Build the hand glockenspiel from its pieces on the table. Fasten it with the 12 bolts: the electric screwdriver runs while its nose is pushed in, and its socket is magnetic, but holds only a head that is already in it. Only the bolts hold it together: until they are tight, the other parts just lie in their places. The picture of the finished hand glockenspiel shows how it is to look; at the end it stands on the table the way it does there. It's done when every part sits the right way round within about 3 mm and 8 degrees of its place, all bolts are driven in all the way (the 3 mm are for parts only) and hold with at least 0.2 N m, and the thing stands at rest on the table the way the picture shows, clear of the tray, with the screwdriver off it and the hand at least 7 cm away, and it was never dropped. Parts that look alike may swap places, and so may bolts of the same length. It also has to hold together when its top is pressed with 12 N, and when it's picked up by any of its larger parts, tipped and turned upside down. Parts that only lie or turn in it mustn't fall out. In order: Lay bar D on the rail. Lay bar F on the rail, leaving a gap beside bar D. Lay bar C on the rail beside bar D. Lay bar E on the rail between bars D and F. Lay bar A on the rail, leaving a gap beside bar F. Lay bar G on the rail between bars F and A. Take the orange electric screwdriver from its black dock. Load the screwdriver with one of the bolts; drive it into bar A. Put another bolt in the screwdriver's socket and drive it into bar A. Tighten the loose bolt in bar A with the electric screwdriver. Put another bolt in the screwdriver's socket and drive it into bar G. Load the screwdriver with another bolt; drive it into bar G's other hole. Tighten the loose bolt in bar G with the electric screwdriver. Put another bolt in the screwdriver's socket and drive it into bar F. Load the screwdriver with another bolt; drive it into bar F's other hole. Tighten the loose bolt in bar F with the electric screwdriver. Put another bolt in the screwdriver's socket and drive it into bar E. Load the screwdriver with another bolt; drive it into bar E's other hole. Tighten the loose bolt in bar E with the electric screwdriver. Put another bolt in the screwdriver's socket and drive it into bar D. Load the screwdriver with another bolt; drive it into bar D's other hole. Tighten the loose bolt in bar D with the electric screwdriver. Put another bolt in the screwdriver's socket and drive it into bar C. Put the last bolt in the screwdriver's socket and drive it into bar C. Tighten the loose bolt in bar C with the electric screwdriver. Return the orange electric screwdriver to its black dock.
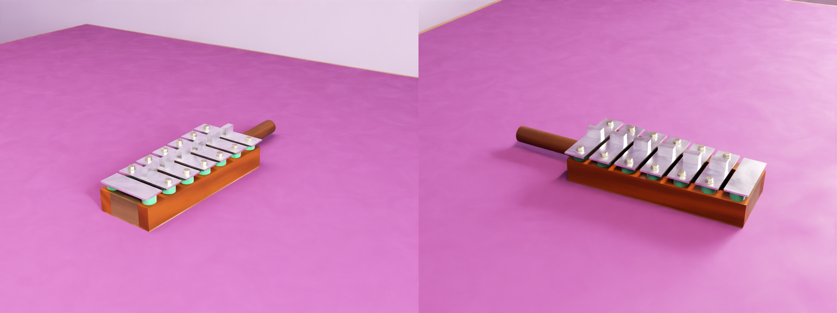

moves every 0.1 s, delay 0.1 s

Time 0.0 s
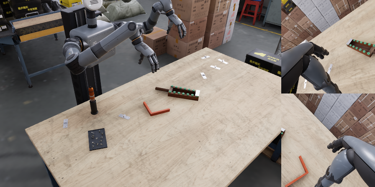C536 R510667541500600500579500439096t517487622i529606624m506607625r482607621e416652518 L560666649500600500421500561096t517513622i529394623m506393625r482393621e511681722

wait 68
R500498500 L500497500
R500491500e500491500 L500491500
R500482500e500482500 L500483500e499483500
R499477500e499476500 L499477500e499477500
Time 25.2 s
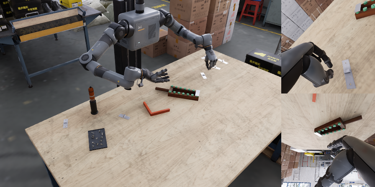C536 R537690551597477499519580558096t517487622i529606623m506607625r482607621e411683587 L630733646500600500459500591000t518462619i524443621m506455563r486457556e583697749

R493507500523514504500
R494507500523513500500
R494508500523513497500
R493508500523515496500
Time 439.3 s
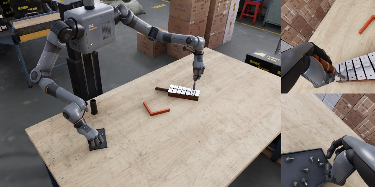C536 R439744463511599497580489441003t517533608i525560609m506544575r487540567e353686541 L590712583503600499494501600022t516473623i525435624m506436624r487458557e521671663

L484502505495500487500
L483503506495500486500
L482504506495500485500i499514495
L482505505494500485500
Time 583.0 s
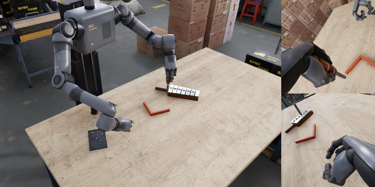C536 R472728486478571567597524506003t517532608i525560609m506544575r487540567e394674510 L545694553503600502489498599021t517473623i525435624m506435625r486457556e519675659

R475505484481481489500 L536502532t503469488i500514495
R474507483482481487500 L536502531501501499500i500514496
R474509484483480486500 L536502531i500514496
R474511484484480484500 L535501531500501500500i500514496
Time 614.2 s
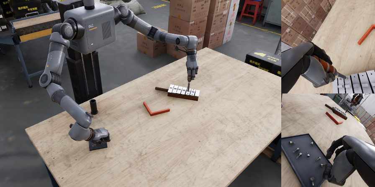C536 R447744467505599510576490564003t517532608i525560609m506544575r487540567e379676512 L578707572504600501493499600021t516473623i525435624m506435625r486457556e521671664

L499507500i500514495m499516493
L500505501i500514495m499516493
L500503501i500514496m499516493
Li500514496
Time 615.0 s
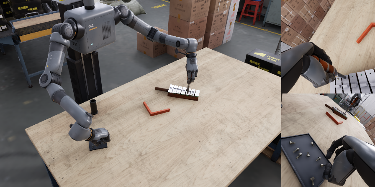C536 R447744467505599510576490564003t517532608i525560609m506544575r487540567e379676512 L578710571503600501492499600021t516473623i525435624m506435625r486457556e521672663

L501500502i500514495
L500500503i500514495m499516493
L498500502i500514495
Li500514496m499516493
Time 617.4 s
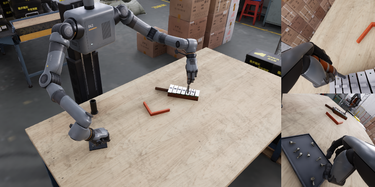C536 R447744467505599510576490564003t517532608i525560609m506544575r487540567e379676512 L578710571504600501492499600021t516473623i525435624m506435624r486457556e521672663

Li500514495m499516493
Li500514495m499516493
Li500514496m499516493
L500504500i500514496m499516493
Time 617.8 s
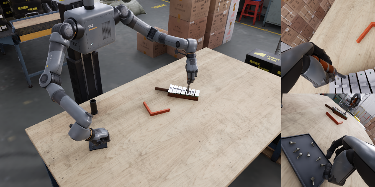C536 R447744467505599510576490564003t517532608i525560609m506544575r487540567e379676512 L578711572504600501492499600021t516473623i525435624m506435624r486457556e521672664

L500506500i500514496
L500507500i500514495m499516493
L500506500i500514495m499516493
L499506501i500514495
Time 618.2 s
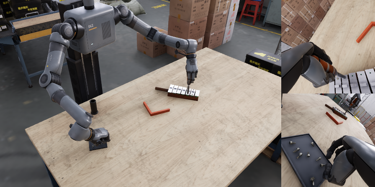C536 R447744467505599510576490564003t517532608i525560609m506544575r487540567e379676512 L578711571504600501492499600021t516473623i525435624m506435624r486457556e520672663

L499506501i500514495
Li500514495
L500506500i500514496
Li500514496
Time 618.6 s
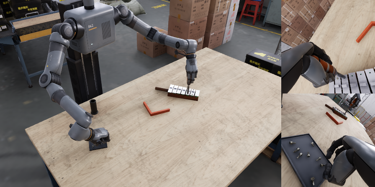C536 R447744467505599510576490564003t517532608i525560609m506544575r487540567e379676512 L578712572504600501492499600021t516473623i525435624m506435624r486457556e520672663

L500506500i500514496
Li500514495
L500506501i500514495
Li500514495
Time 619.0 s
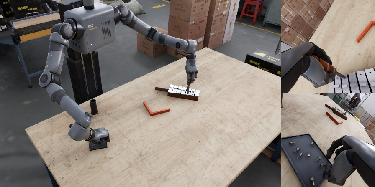C536 R447744467505599510576490564003t517532608i525560609m506544575r487540567e379676512 L578712572504600501492499600021t519472623i525434624m506435624r486457556e520672663

L499507500i500515496m499515494
Lt495470488i500516495
L497506500t493470489i500516495m499512495
Li500515496m499515494
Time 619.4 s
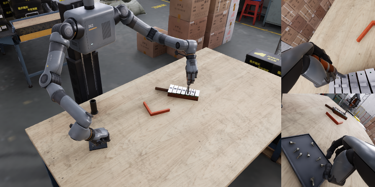C536 R447744467505599510576490564003t517532608i525560609m506544575r487540567e379676512 L578712571504600501492499600021t517472623i525434624m506435624r486457556e520672663

L500507501t501470489i500514496
Li500514496
Lt504469488i500513495
Li500513495
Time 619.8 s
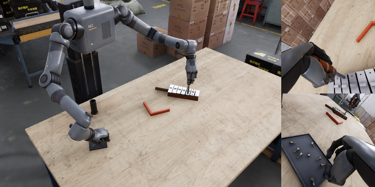C536 R447744467505599510576490564003t517532608i525560609m506544575r487540567e379676512 L578712571504600501492499600021t515473623i525435624m506435624r486457556e520672663

Li500513495m499516493
Lt505469488i500513496m499516493
Li500513496
Li500513496
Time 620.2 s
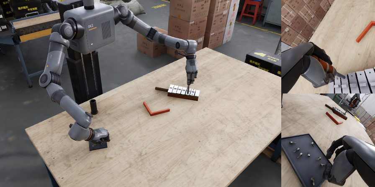C536 R447744467505599510576490564003t517532608i525560609m506544575r487540567e379676512 L578712571504600501492499600021t515473623i525435623m506435624r486457556e520672663

Li500513496
Li500514496m499516494
Li500514496m499516494
Li500514496m499516494
Li500514496
Li500514496
Li500514495
Li500514495
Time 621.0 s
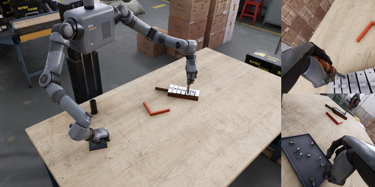C536 R447744467505599510576490564003t517532608i525560609m506544575r487540567e379676512 L578712571504600501492499600021t516473623i525435624m506435624r486457556e520672663

Li500514495
Li500513496
Li500513496
Li500514496
Li500514496
Li500514495
Li500514495
Li500514495
Li500514496
Li500514496
Li500514496
Lt505469488i500514495m499516493
Li500514495m499516493
Li500514495
Li500514496m499516494
L500505500i500514496m499516494
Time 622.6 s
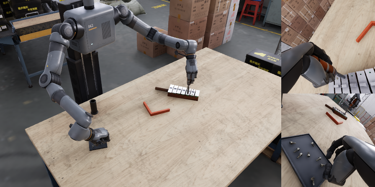C536 R447744467505599510576490564003t517532608i525560609m506544575r487540567e379676512 L578712572504600501493499600021t516473623i525435624m506435624r486457556e520672663

L500503500i500514496m499516494
L500501501i500514495
L500500501t504473491i500512496m500514495
Lt501488497i500505499m499506498
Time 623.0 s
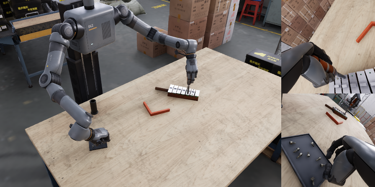C536 R447744467505599510576490564003t517532608i525560609m506544575r487540567e379676512 L578711572504600501492499600021t516473623i525435624m506435625r486457556e520672663

L500502500t500501500i500499500m500499500
Lt500501500i500499500
Lt500501500i500498500m500498500
Lt500501500i500498500m500498500
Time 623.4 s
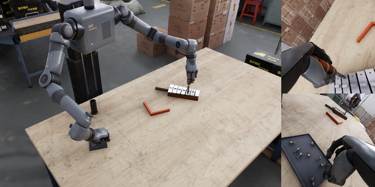C536 R447744467505599510576490564003t517532608i525560609m506544575r487540567e379676512 L578711571504600501492499600026t516475623i525433624m506433625r486457556e521672663

Lt500503500i500497500m500497500
Lm500497500
L499501500i500499500
L499500500r500501505
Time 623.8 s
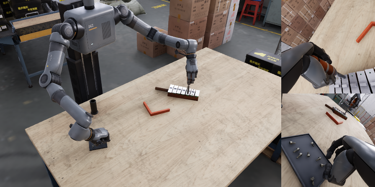C536 R447744467505599510576490564003t517532608i525560609m506544575r487540567e379676512 L578711571504600501492499600031t516478623i526430624m506430625r486457556e521672663

L500498500t501500500
L501498500500500501500t501499500r500501505
L502499499499500503500i500499501r500501505
L501500499499500503500r500501505
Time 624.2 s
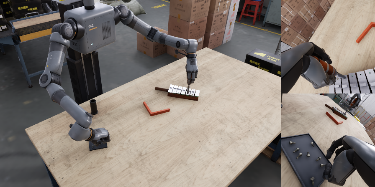C536 R447744467505599510576490564003t517532608i525560609m506544575r487540567e379676512 L578711571501600501492499600031t517477623i526430624m506429625r487459563e521672663

L500501499
L500502500
L500503500r500500501
L500504500
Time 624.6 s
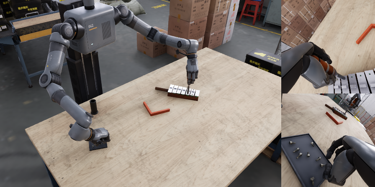C536 R447744467505599510576490564003t517532608i525560609m506544575r487540567e379676512 L578712571500600500492500600031t517477623i526429625m506429625r487460566e521672662

hold
hold
L500503501t500496500i499506500m500505500
Lt500495500
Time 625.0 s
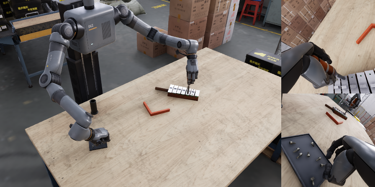C536 R447744467505599510576490564003t517532608i525560609m506544575r487540567e379676512 L578712571500600500492500600030t517477623i526430625m506430625r487460567e521672662

Lt500501500i499507500m500505500
Lt500501500i499507500m500505500
Lt500495499i500504499m500502499
Lt501480495i499508497m500506497r500500498
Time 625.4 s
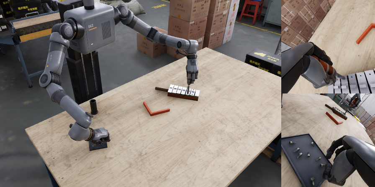C536 R447744467505599510576490564003t517532608i525560609m506544575r487540567e379676512 L578712571500600500492500600025t517478624i525437625m506436625r487460567e521672662

Lt503467489i499512495m500510495r500500497
Lt504464487i499515494m500513494
Li499516494m500514494r500500497
Lr500500497
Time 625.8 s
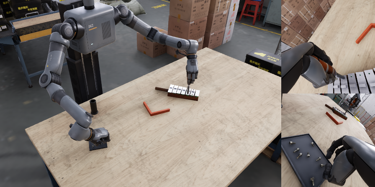C536 R447744467505599510576490564003t517532608i525560609m506544575r487540567e379676512 L578712571500600501492499600021t517475623i525437624m506436624r487460563e521672662

hold
Lr500500497
hold
Lr500499497
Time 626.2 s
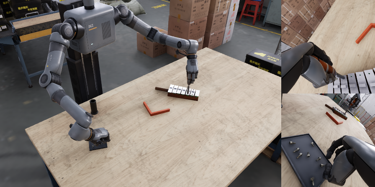C536 R447744467505599510576490564003t517532608i525560609m506544575r487540567e379676512 L578712571500600501492499600021t517475623i525437624m506436624r487459560e521672662

hold
Lr500499498
Lr500499498
hold
Lr500499499
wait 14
Lm500513495
hold
hold
hold
hold
hold
hold
hold
hold
Lt505466486
hold
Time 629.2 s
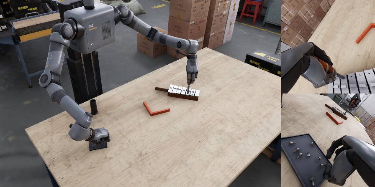C536 R447744467505599510576490564003t517532608i525560609m506544575r487540567e379676512 L578712571500600501492499600021t517474623i525437624m506436624r486457556e521672662

Lt505466487
hold
Lt504466487
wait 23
R500501500500500502500
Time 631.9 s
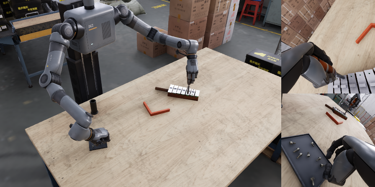C536 R447744467505599510576490564003t517532608i525560609m506544575r487540567e379676512 L578712571500600501492499600021t517474623i525437625m506436624r486457556e521672662

R500504501502499505500
R500506501505498508500
R500506501506498509500
R500506501505498509500
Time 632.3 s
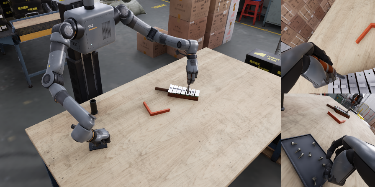C536 R447747468495599516576494565003t517532608i525560609m506544575r487540567e386674510 L578712571500600501492499600021t517474623i525437625m506436624r486457556e521672662

R501506500504498509500
R502507499504498508500
R501506499
R501505500
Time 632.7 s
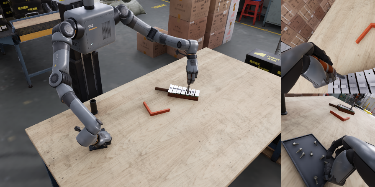C536 R447749468484596521575498566003t517533608i525560609m506544575r487540567e396672508 L578712571500600501492499600021t517474623i525437625m506436624r486457556e521672662

R500504500
R500502501
L501502499
hold
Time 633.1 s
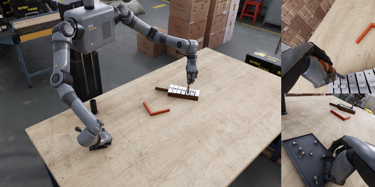C536 R447749468484597521575498566003t517533607i525560609m506544575r487540567e396672508 L578712571500600501492499600021t517474623i525437625m506436624r486457556e521672662

R500501500
Rt500501500i500499499
Rt501503499i500497498m500500499r500500499 Lt503466487
Rt501504499i500496498m500500497r500500497
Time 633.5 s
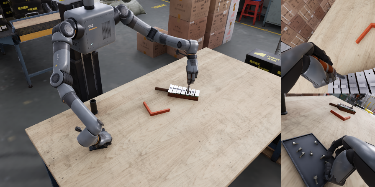C536 R447749468484597521575498566001t517534607i525559608m506544575r487540566e396672508 L578712571500600501492499600021t517474623i525437625m506436624r486457556e521672662

Rt501504499i500496499
Rt500503499m500500497r500500497
Ri500498500m500500497r500500497
R500501500t500502500m500500497r500500497
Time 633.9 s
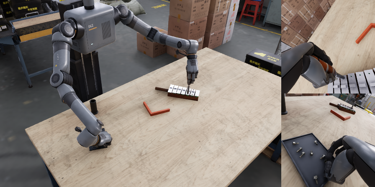C536 R447750468484597521575498566000t518538606i525555607m506544571r487540563e396672508 L578712571500600501492499600021t516474623i525437624m506436624r486457556e521672662

Rt500502500i500498500m500500497r500500497
R500501500t500502500m500500497r500500497
R500502500t500502500i500498500m500500497 Lt504466487
R501502500500500501500t500502500i500498499m500500497r500501498
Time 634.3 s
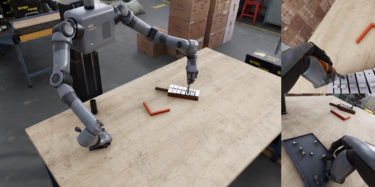C536 R446750468484597521575498566000t518539606i525554608m506544567r487540559e396672508 L578712571500600501492499600021t516474623i525437624m506436624r486457556e521672662

R501501500m500500497r500501498
Rt500502500i500497499
Rm500501498r500501499
hold
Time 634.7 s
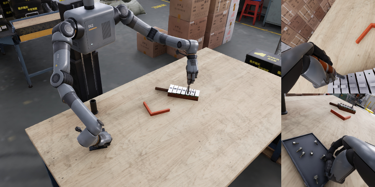C536 R446750468483596521575499566000t518539606i525554608m506544564r487542557e396672508 L578712571500600501492499600021t516474623i525437624m506436624r486457556e521672662

Rt500503499r500501499
hold
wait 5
Li499515495
Ri500497498e511512510
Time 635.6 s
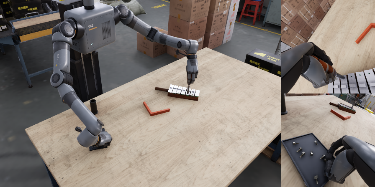C536 R446750468483596521575499566000t518540606i525554608m506545563r486543556e396672508 L578712571500600501492499600021t516474623i525437625m506436624r486457556e521672662

hold
hold
hold
Lt505466486
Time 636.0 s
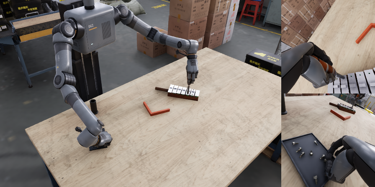C536 R447750468484596521575499566000t518540606i525554608m506545563r486543556e399675510 L578712571500600501492499600021t517474623i525437625m506436624r486457556e521672662

Rt501502500
hold
Li499516494
hold
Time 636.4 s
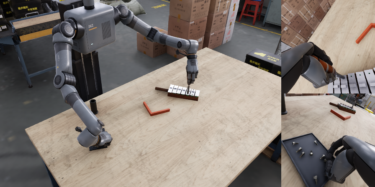C536 R447750468483596521575499566000t518540606i525554608m506545563r486543556e399675510 L578712571500600501492499600021t517474623i525437625m506436624r486457556e521672662

Lt504466487
hold
hold
hold
Ri500496498
hold
hold
Lm500513495
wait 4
Lt503466486
hold
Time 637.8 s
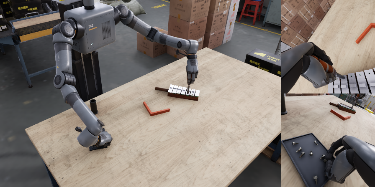C536 R447750468483596521575499566000t518540606i525554608m506545563r486543556e399675510 L578712571500600501492499600021t517474623i525437625m506436624r486457556e521672662

hold
hold
hold
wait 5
L500500500
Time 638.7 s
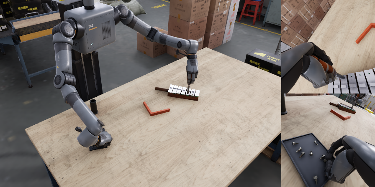C536 R447750468483596521575499566000t518540606i525554608m506545563r486543556e399675510 L578712571500600501492499600021t517474623i525437625m506435624r486457556e521672662

R499501500 L496501501498500496500
R499500500 L490501503496500490500
L485502505495500486500
R500499500 L484503505495500485500
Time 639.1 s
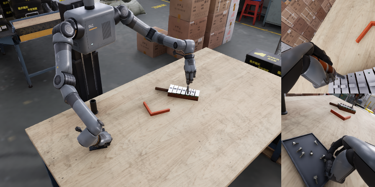C536 R446750468483596521575499566000t518540606i525553608m506545563r486543556e398675511 L574712573512599497493504600021t516474623i525437625m506435624r486457556e517675669

R501497500 L484504505494500485500
R501494500 L483504505494501484500
R501488501 L483504505495501485500t505466487
R502481501501502502500 L485505504495500486500
